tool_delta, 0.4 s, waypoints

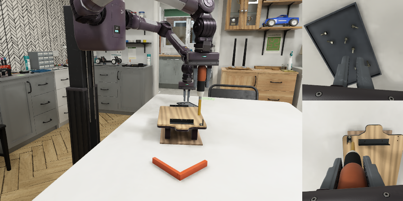R 193 145 825, 0 100 -1, -100 0 1, 35. L 239 354 1419, 0 100 0, -99 0 13, 12. Base. Camera 395, 0 25 97, 100 -1 0

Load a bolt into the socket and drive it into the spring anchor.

R500500499500500500466 L503500526500500500497 B500500500
